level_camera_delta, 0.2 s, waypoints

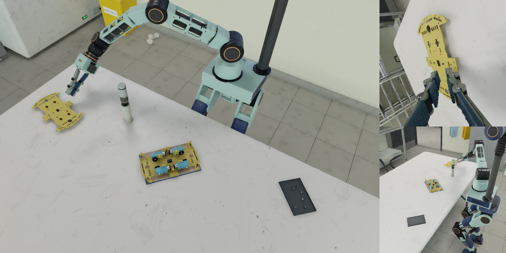R -539 993 1021, -51 61 -60, 40 79 47, 16. Base. Camera 1830, 3 77 63, 100 -3 0

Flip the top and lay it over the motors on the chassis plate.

R500501500499500500500 B500500500
